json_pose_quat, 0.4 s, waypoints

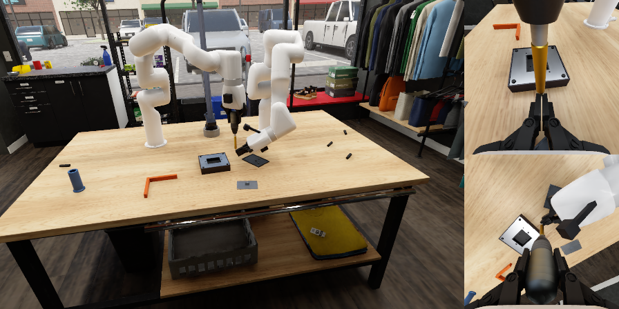R 394 77 233, 0 0 -100, 67 74 0, 36. L 396 105 65, -8 -87 -48, -100 9 0, 2. Camera 1522 -112 629, -88 14 -45, 17 98 -4
{"right": {"position": [0.394, 0.077, 0.233], "rotation": [0.002, 0.358, 0.934, 0.001], "gripper": 0.036}, "left": {"position": [0.396, 0.105, 0.065], "rotation": [0.377, 0.579, -0.637, 0.343], "gripper": 0.002}}

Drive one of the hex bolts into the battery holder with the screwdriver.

{"right": {"position": [0.393, 0.077, 0.223], "gripper": 0.000}, "left": {"position": [0.396, 0.105, 0.066], "gripper": 0.000}}
